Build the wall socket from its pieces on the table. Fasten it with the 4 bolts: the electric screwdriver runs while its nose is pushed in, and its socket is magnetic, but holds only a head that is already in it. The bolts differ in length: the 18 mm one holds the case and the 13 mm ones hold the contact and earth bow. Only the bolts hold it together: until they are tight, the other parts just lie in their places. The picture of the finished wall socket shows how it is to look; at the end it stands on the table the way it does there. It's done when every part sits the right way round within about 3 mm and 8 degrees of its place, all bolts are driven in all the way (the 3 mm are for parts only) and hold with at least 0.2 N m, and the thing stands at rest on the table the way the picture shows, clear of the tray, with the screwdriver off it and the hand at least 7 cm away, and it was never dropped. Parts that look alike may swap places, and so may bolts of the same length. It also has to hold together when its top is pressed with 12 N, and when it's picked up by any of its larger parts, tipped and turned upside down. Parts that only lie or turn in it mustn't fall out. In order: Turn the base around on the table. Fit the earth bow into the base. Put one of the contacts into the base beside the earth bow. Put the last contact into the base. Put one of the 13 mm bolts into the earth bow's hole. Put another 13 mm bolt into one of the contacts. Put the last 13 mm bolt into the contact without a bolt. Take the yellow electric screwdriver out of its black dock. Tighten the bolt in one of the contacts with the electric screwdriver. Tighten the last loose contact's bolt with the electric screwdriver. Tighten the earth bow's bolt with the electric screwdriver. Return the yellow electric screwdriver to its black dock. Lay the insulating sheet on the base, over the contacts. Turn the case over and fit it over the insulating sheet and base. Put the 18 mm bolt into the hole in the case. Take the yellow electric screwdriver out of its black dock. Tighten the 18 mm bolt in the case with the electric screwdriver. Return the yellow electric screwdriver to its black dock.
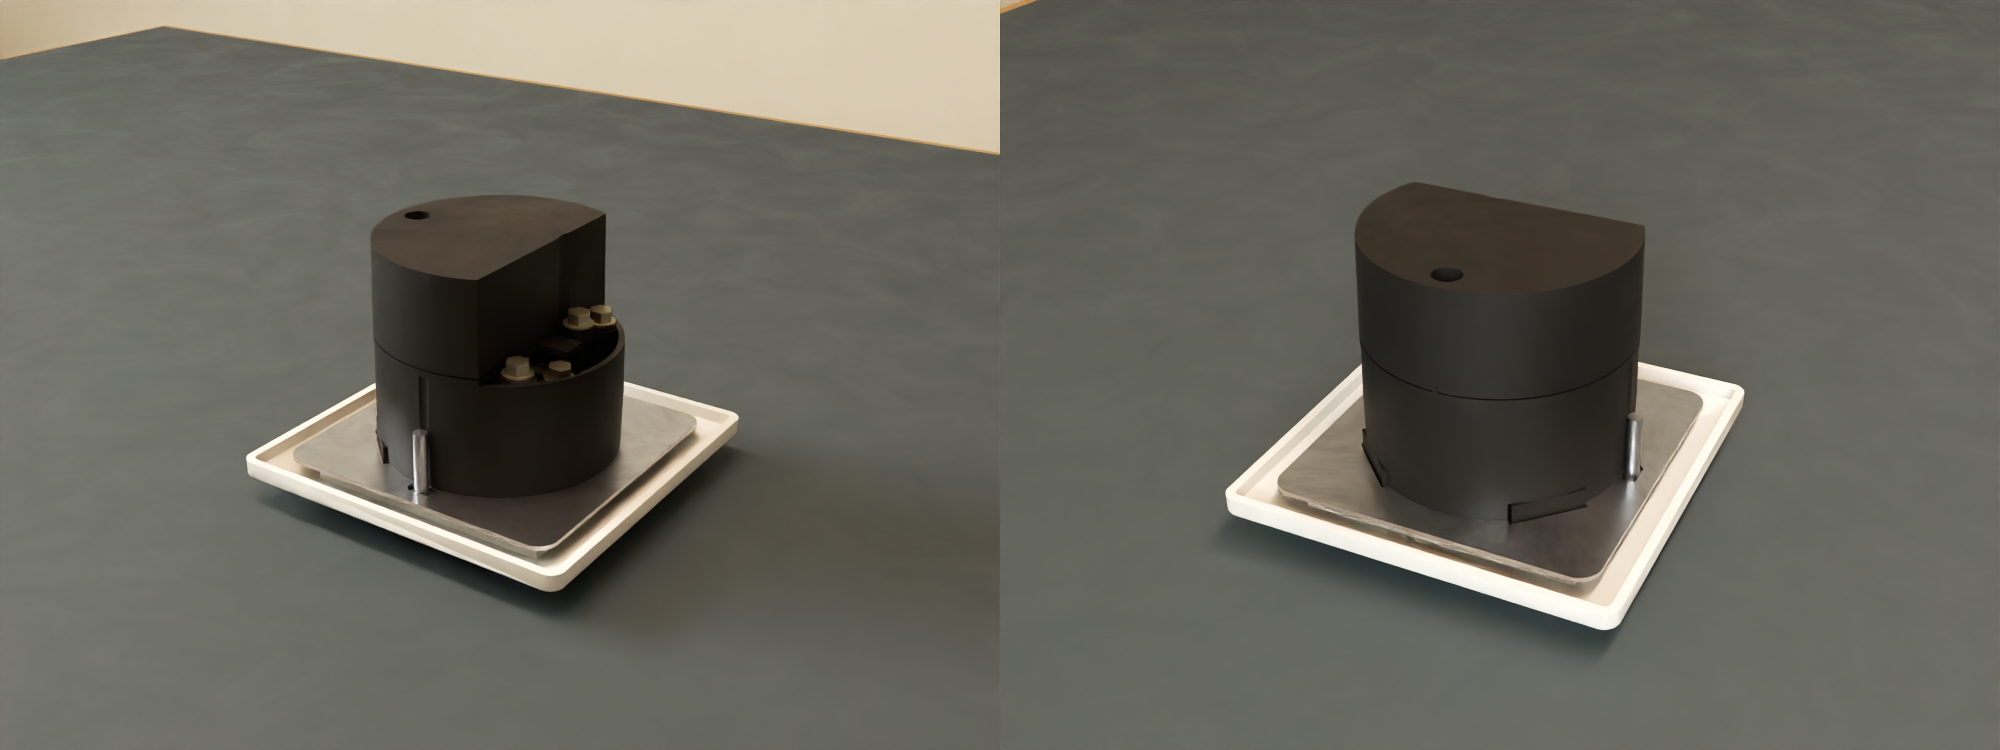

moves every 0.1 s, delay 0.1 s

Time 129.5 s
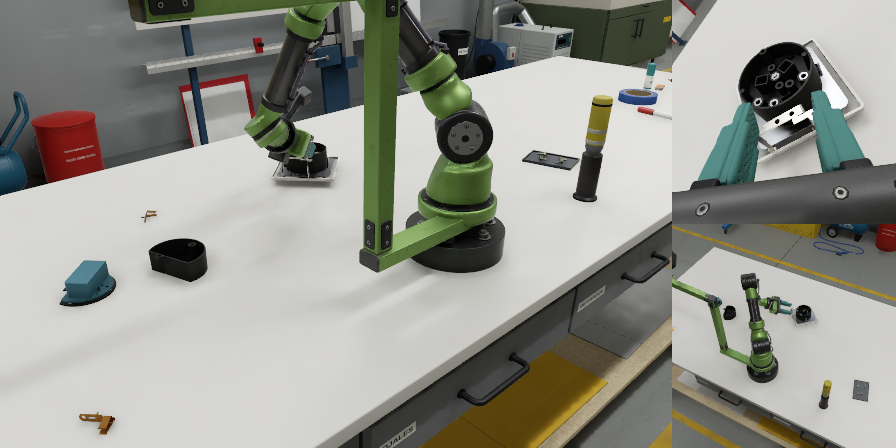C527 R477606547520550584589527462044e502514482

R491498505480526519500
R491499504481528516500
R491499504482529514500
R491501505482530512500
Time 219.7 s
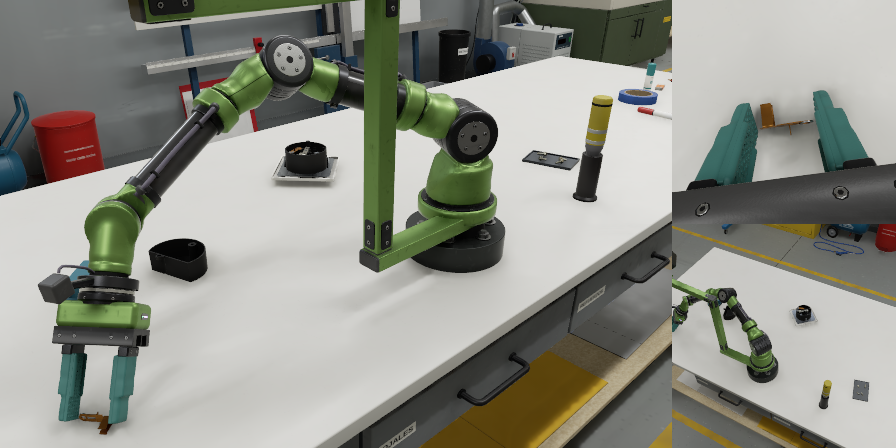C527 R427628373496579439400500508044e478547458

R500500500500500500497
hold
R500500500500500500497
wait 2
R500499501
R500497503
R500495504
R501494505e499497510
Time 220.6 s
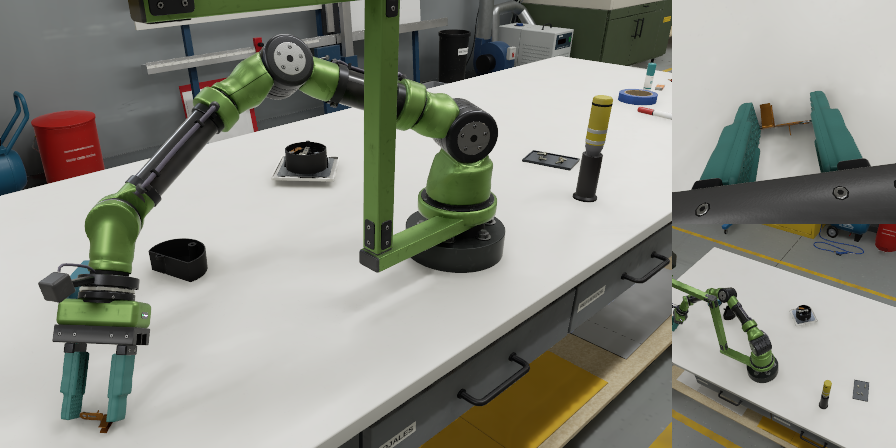C527 R427628373495579439400500508042e478547458

R501494504
hold
R500499500
hold
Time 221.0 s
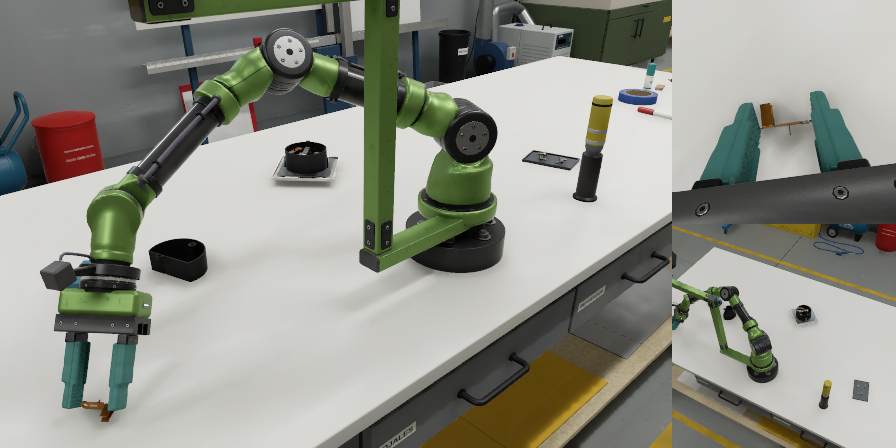C527 R427625375495579439400500508042e478546461

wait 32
R500499503
R500498507
R500496515501500499500
R500495524501500497500
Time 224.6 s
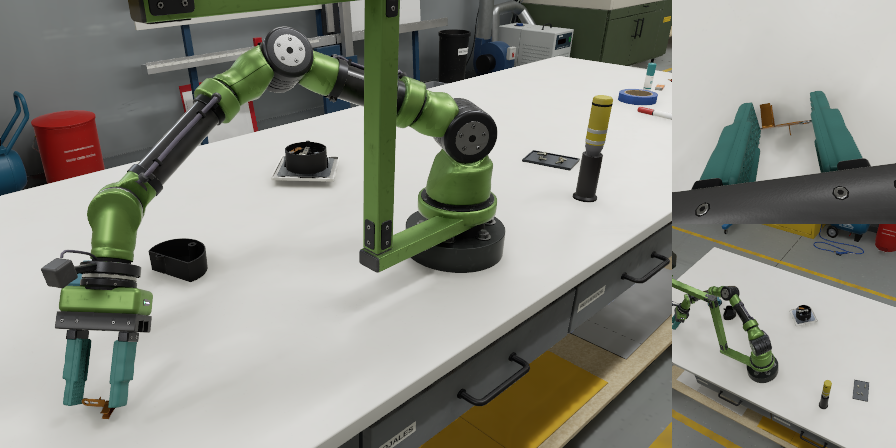C527 R427625376495579439400500508042e478545462

R500494533502500497500
R501494539502501497500
R501495542501503498500
R502497543500505498500
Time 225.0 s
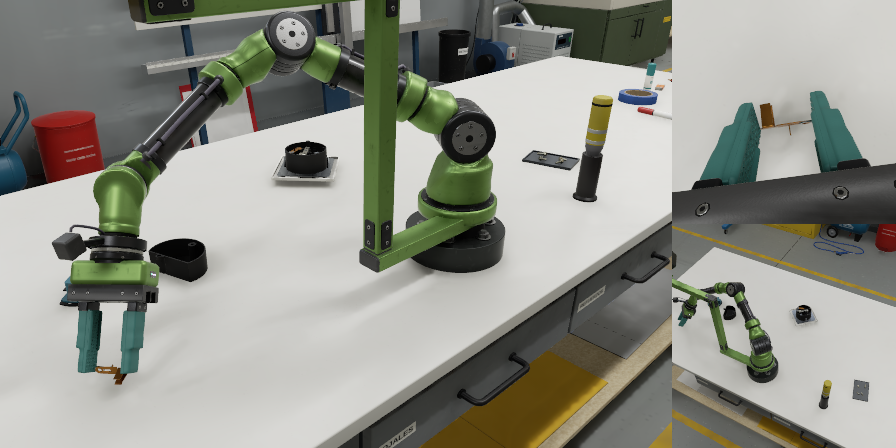C527 R427622390498580441400504509042e479540471

R502499543500507499500
R502501544500510500500
R502503544500511502500
R502504542499512503500
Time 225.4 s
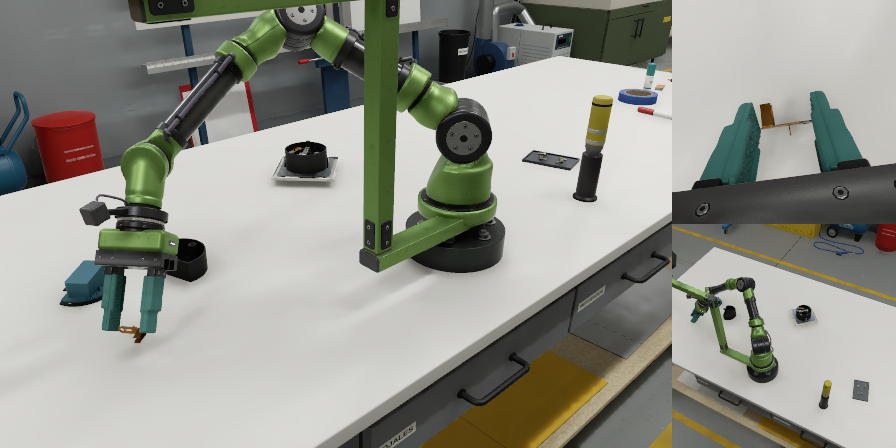C527 R428622409492580441402505520042e483533484

R502506535499511503500
R501508527500509502500
R501509517500506501500
R501509509500503501500
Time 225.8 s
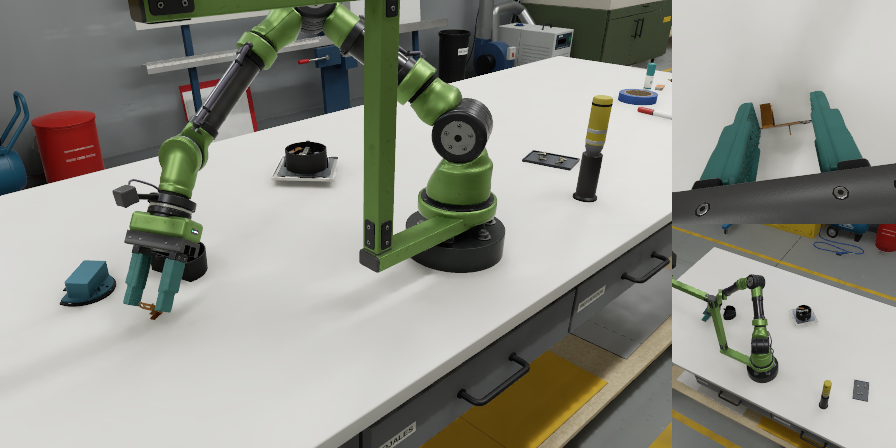C527 R428624424479579442406501535042e488530494

R500508503
R500505500
hold
R500501500
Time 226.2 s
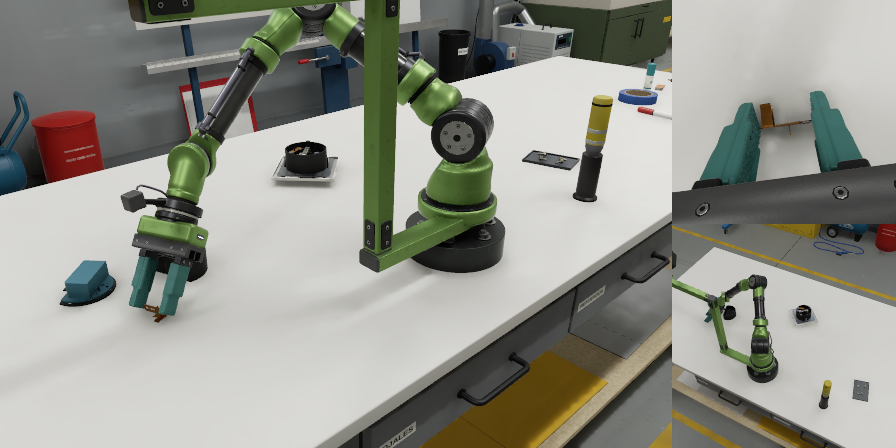C527 R428628426477579443407500538042e488531496

hold
R500500500
hold
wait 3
R500500500500501500517
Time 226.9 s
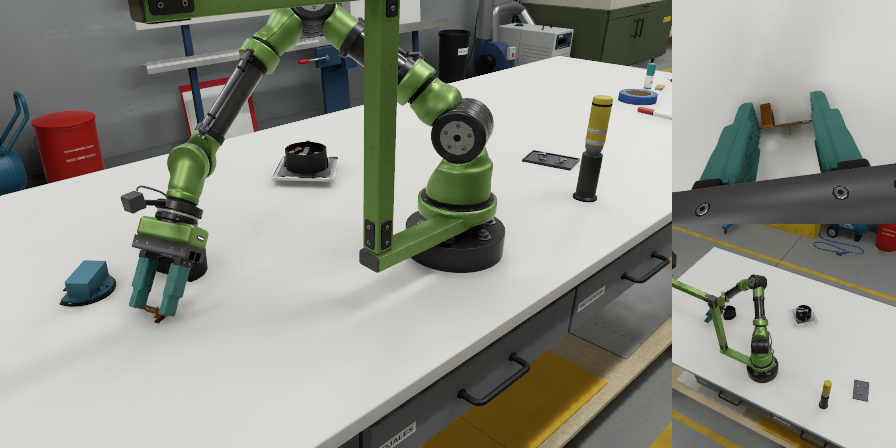C527 R428628426477579443407500538042e487531496

hold
R500500500500500500500
hold
hold
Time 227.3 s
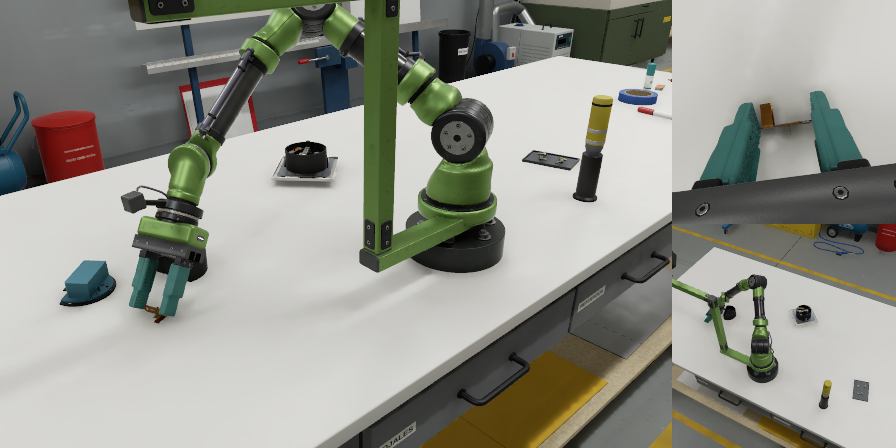C527 R428628426477579443408500538048e488531496

hold
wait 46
R500499501
R501497502
R502494504500499501500
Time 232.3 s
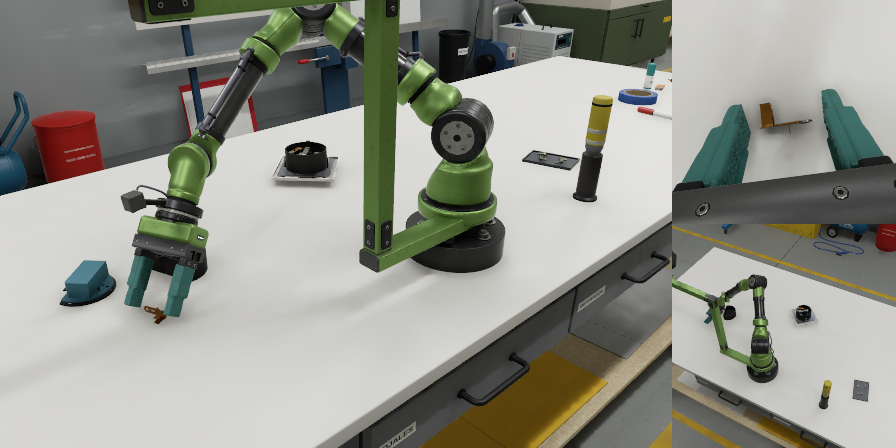C527 R428627427477579443408500538059e488531496

R503489506502496502500e507494506
R503486507505491505535
R503484507508484509500
R502484504511476513500
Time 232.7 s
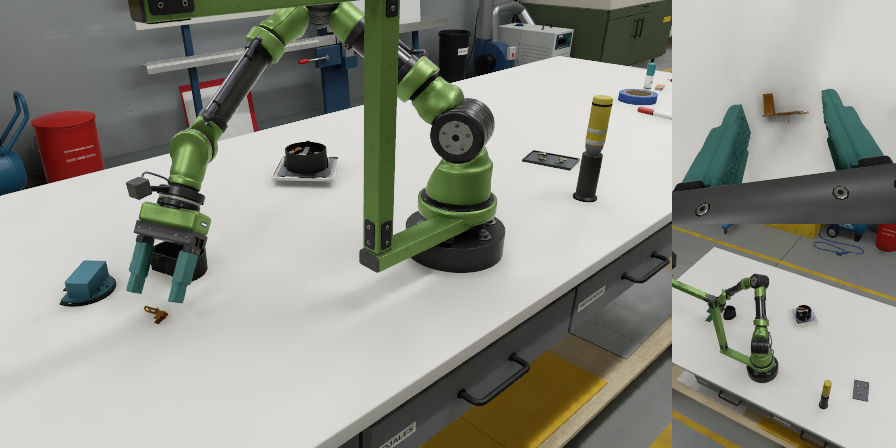C527 R430622429478580445404493529059e491528498

R501486503514470516500
R501489501516465517500
R500491500516463517500
R500493500516462516500
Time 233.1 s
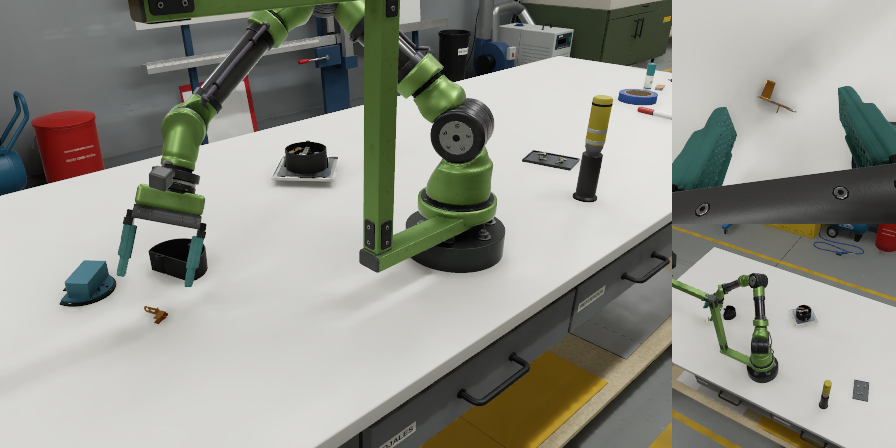C527 R430617430482587453407469479091e494524495

R500494501515462515500
R500495501514461513500
R501497501514460512500
R500498500514460512500
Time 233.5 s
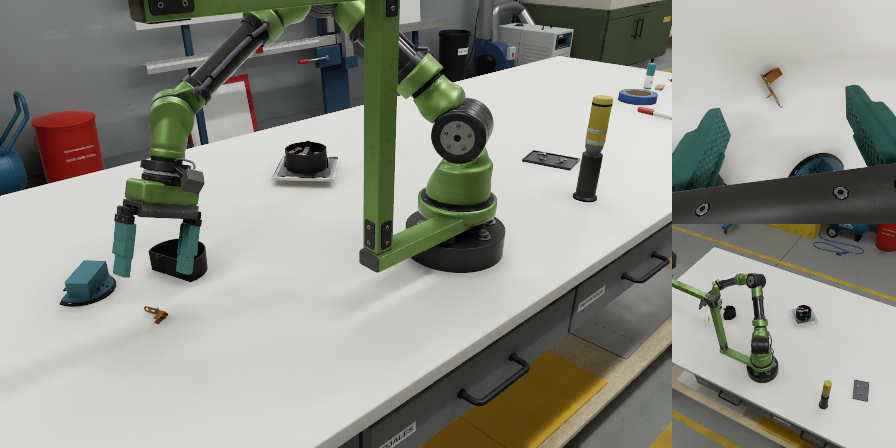C527 R431614431487592464444463426094e493524493

R500499501513460511500
R501500501513459509500e492508497
R500500501512458507500
R500502500512458506500
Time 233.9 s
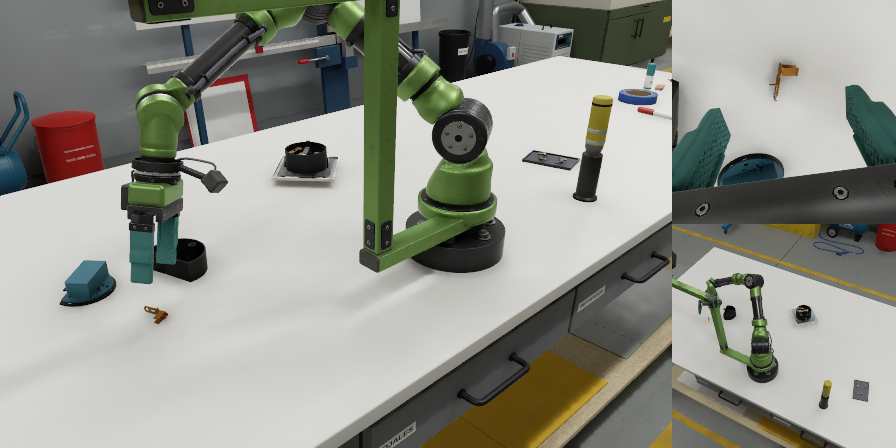C527 R431614431490597476504476403094e491526491

R501504500511458505500
R501505501510459504500
R500506501510459503500
R500507501509462502500
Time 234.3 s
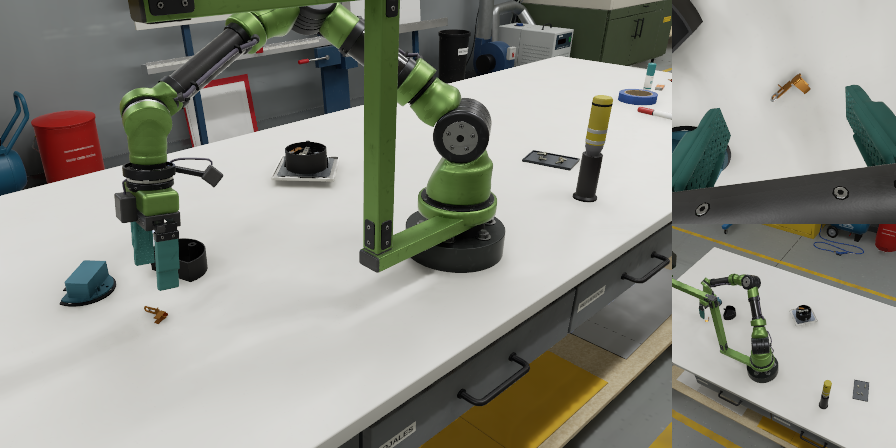C527 R431616432495599487563493422094e487529488

R500508501507467501500
R500508501505475500500
R500506501504483500500
R501504500502490500500
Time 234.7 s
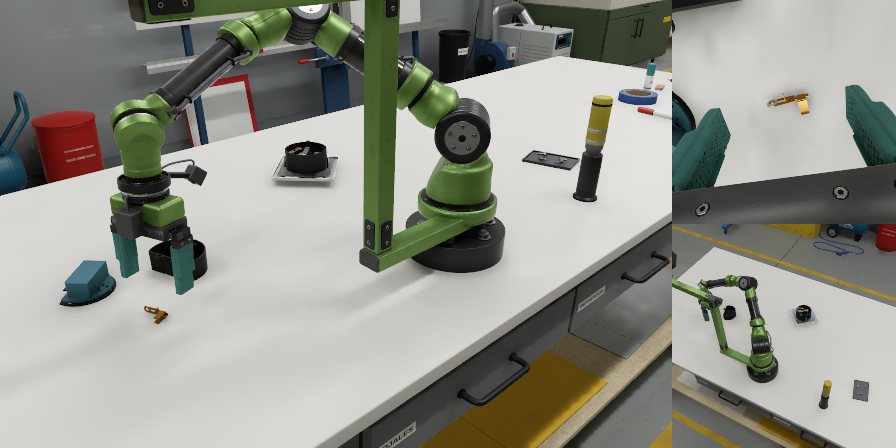C527 R431619432498600496590500457094e484532485

hold
hold
hold
hold
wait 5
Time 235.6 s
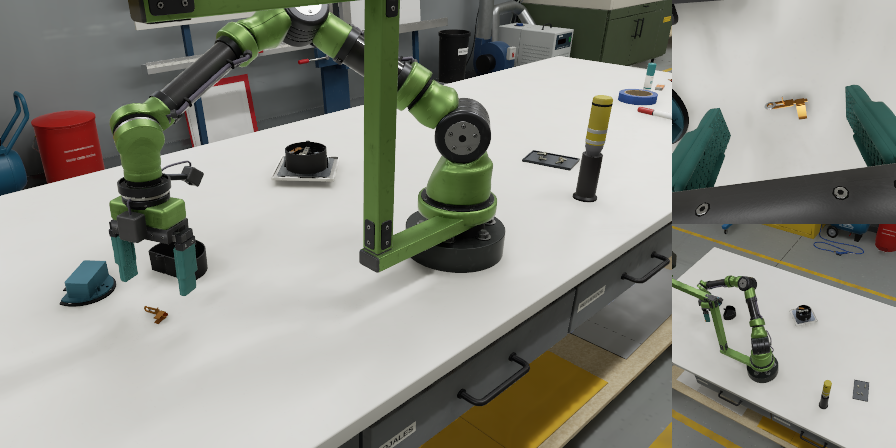C527 R431620432498600497592501462094e484533484

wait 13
R500501500500500500460
R499505500
R499510500
R499515499e494510501
R500519499
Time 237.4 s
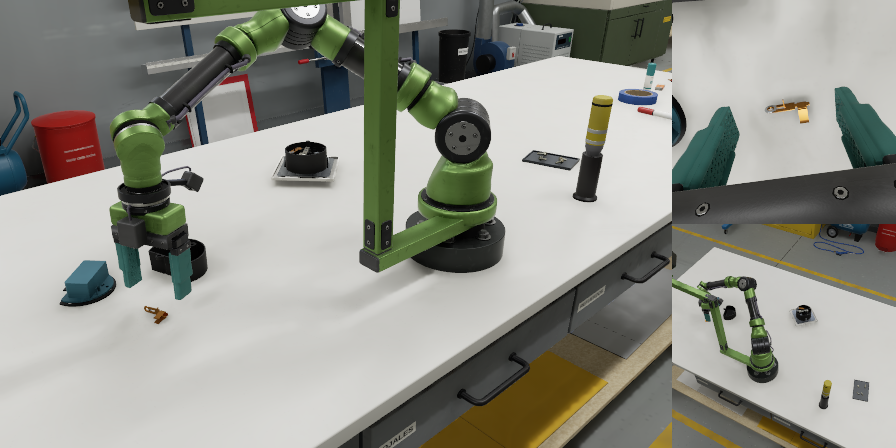C527 R431623432498600497592501462071e483534484

R500517500
R500514500
R500509500
R500504500
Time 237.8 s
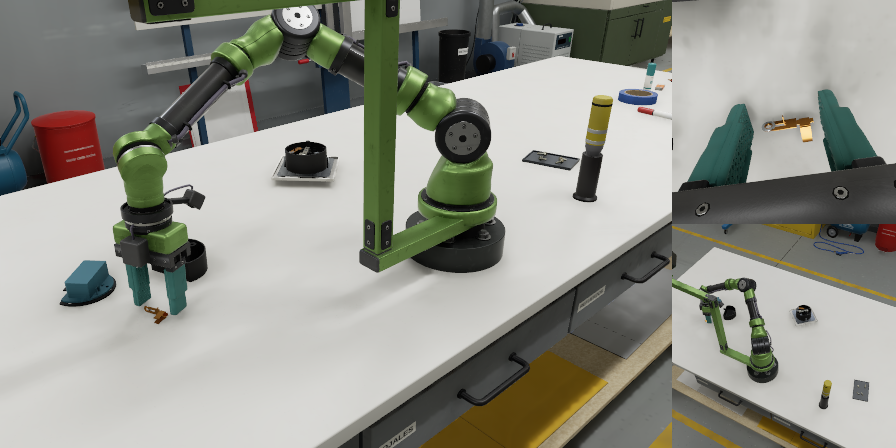C527 R431629432498600497592501462054e481538484

R500501500
hold
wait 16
R500500500500501500497
hold
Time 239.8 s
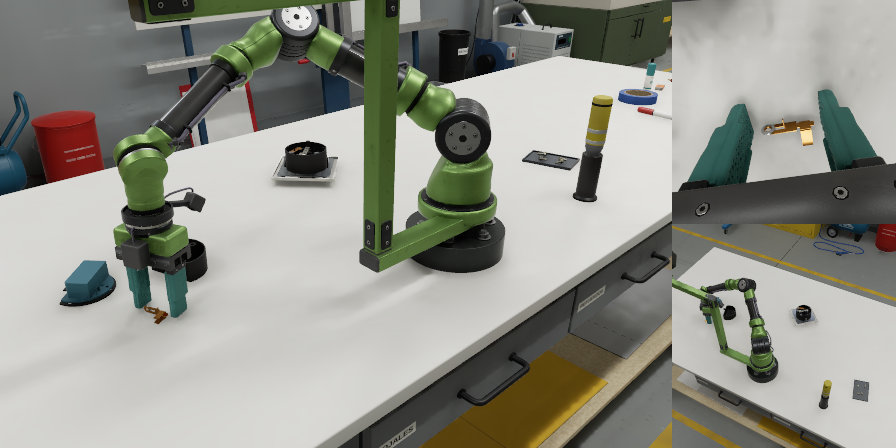C527 R431630432498600497592501462054e480538484

hold
hold
hold
R500500500500500500497
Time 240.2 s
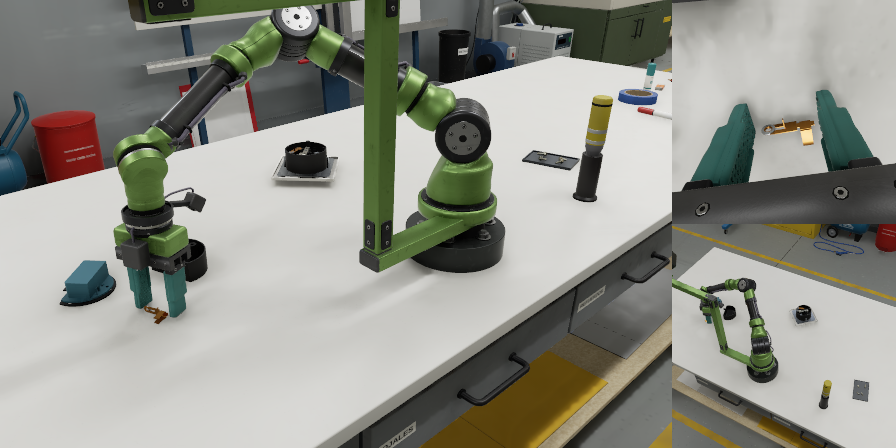C527 R431630432498600497592501461051e480538484

hold
R500500500500500500497
hold
R500500500500500500497
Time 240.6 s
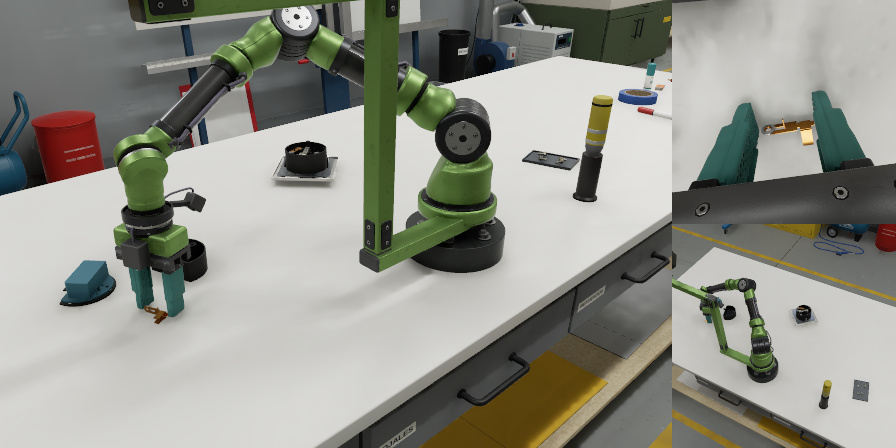C527 R431630432498600497592501461045e480538484

hold
R500500500500500500497
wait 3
R500498500
R500495500
R500490500
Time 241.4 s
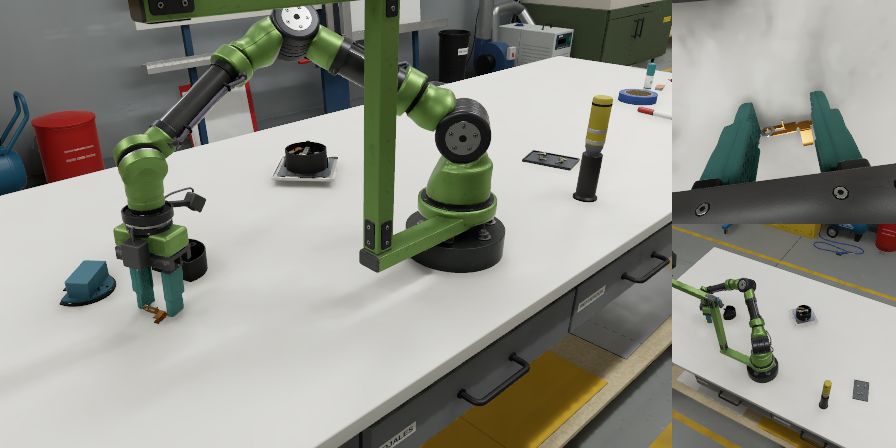C527 R431630432498600497592501461042e480538484

R500487500
R500488501
R500491501
hold
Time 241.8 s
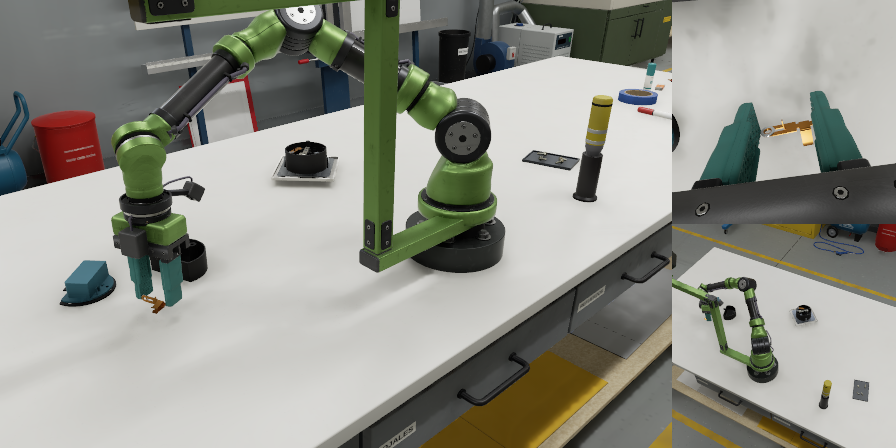C527 R431625432498600497592501461042e482536484

R500498500
hold
hold
hold
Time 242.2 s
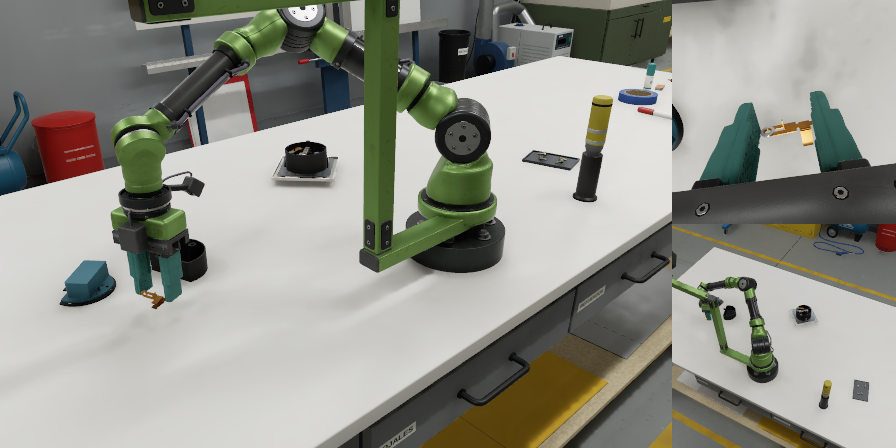C527 R431624432498600497592501461042e482535484

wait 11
R500499502500501499500
R501496505500503498500
R503492511500507495500
R504486520500513491500
R506483529500520488500
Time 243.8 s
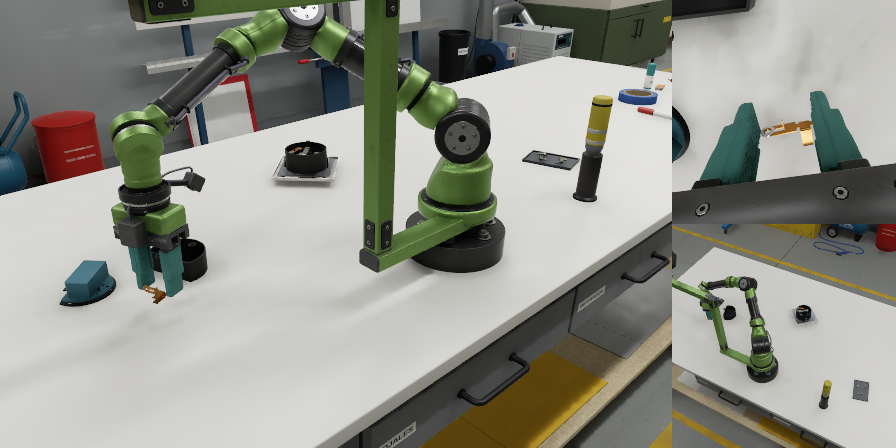C527 R432622435501600497590497456042e483534485

R509481537499526485500
R511480542498529483500
R511481542498529482500e507501525
R512484541497529482500
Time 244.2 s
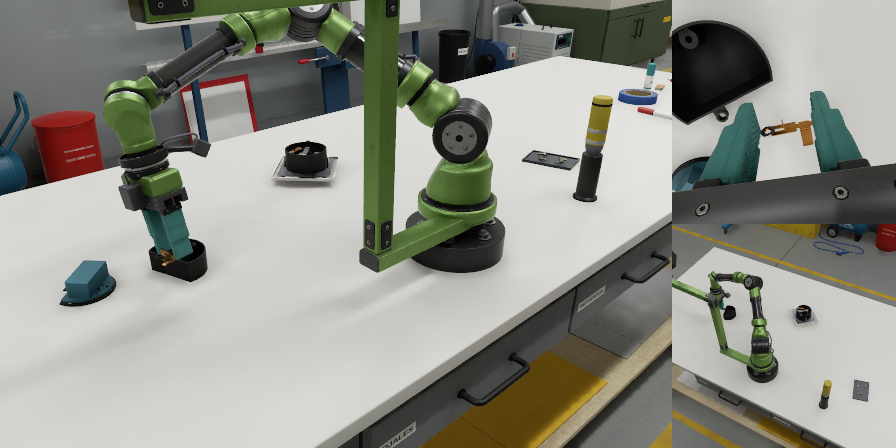C527 R435614450520598491566480428042e486532493

R512487542496530482500
R512487542496530483500
R513488541495529483500
R514489541495530483500
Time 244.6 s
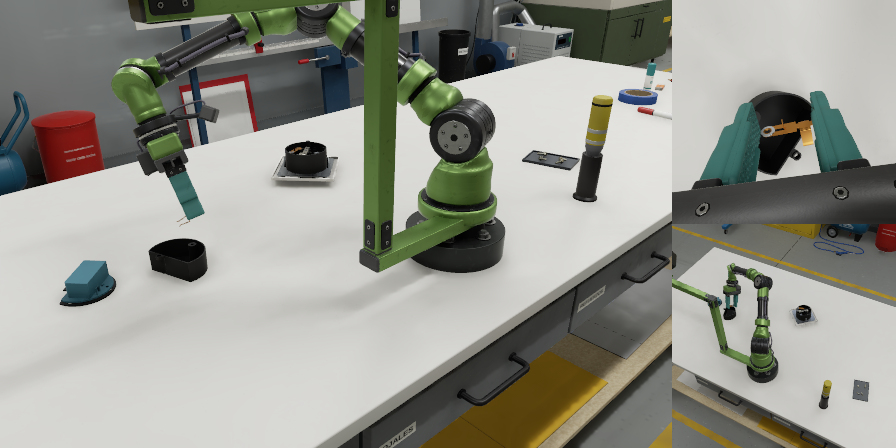C527 R440607468537589472521463409042e490533504

R514490542494531484500
R515491543493531484500
R515492542492530485500
R515492541491530486500
